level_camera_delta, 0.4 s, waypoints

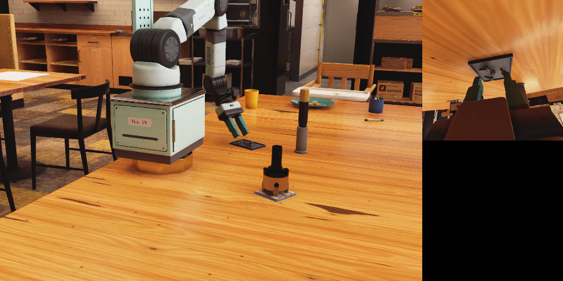R 116 456 1755, 44 77 -46, 73 0 68, 40. Camera 498, 0 27 96, 100 -1 0

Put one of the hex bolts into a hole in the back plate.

R506503494498500498488
